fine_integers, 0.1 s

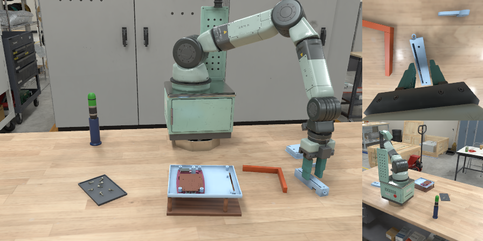R 375 318 40, -1 0 -100, -17 98 0, 38. Camera 1257 -218 573, -93 11 -35, 11 99 1
37459,31771,4046,2738,-31221,-42,3754

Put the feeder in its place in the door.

37457,31674,3246,2736,-31226,-50,3754
